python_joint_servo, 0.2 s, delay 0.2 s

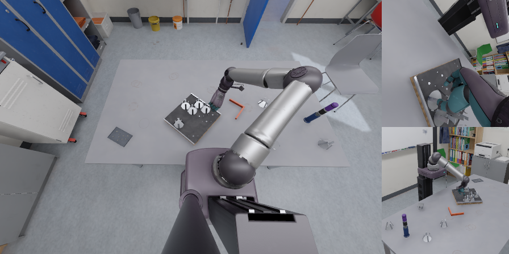R joints 39 69 50 86 -28 70 -160, 497 6 110, 21 27 -94, -96 23 -15, 24, tips 15 20 124, 15 74 125, 7 44 71, -10 40 62, -21 40 56. Torso joints 744. Base. Camera 3 153 847, 41 1 -91, 1 -100 0
arm.servo_j([0.681, 1.198, 0.875, 1.503, -0.485, 1.228, -2.788])
arm.gripper.move(0.024)
arm.move_thumb(0.015, 0.020, 0.124)
arm.move_index(0.015, 0.074, 0.125)
arm.move_middle(0.007, 0.044, 0.071)
arm.move_ring(-0.010, 0.040, 0.062)
arm.move_little(-0.021, 0.040, 0.056)
torso.move(0.744)
base.move(0.000, 0.000, 0.000)

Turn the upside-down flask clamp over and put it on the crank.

arm.servo_j([0.910, 0.965, 0.776, 1.932, -0.517, 0.614, -2.468])
arm.gripper.move(0.020)
arm.move_thumb(0.016, 0.025, 0.124)
arm.move_index(0.016, 0.068, 0.125)
arm.move_middle(0.007, 0.044, 0.072)
arm.move_ring(-0.010, 0.040, 0.064)
arm.move_little(-0.021, 0.039, 0.058)
